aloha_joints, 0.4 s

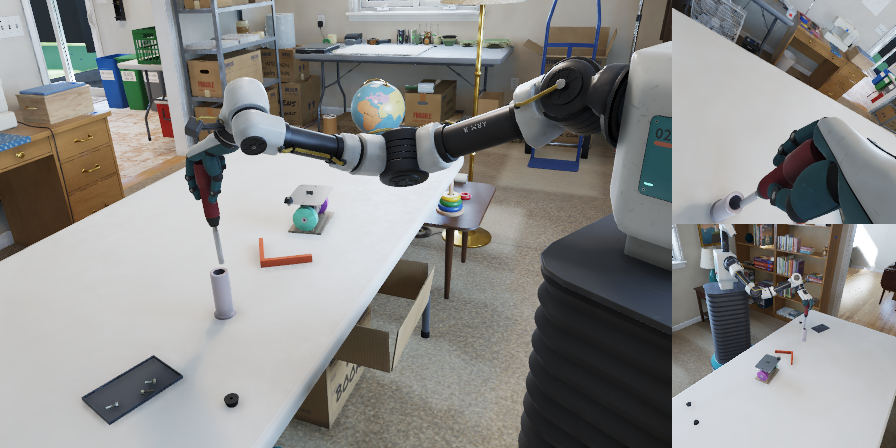R joints 29 58 81 20 -90 60, 441 -688 284, 7 -4 -100, 26 -96 6, 21, tips 16 32 124, 23 65 125, 6 70 125, -10 43 56, -22 42 51. Torso joints 357. Base. Camera 806 277 682, -52 -74 -43, -81 59 -4
[0.497, 1.017, 1.412, 0.340, -1.573, 1.055, 0.22, 0.016, 0.032, 0.124, 0.023, 0.065, 0.125, 0.006, 0.070, 0.125, -0.010, 0.043, 0.056, -0.022, 0.042, 0.051, 0.357, 0.000, 0.000, 0.000]

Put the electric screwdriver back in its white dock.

[0.436, 1.043, 1.434, 0.375, -1.519, 1.118, 0.06, 0.015, 0.050, 0.117, 0.023, 0.061, 0.124, 0.006, 0.055, 0.119, -0.010, 0.043, 0.056, -0.021, 0.041, 0.051, 0.357, 0.000, 0.000, 0.000]
